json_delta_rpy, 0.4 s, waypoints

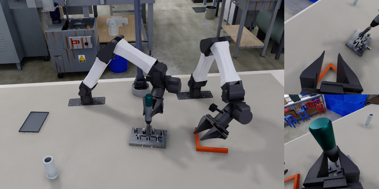R 402 2 172, 83 -37 -41, -41 -91 1, 31. L 481 201 109, 29 -71 -64, -93 -37 -2, 40. Camera 1211 -80 847, -81 6 -58, 8 100 -1

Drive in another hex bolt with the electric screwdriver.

{"right": {"position": {"x": 1.9, "y": 4.1, "z": 17.9}, "rotation": {"roll": 0.9, "pitch": -0.4, "yaw": 0.0}, "grip": 0.28}}
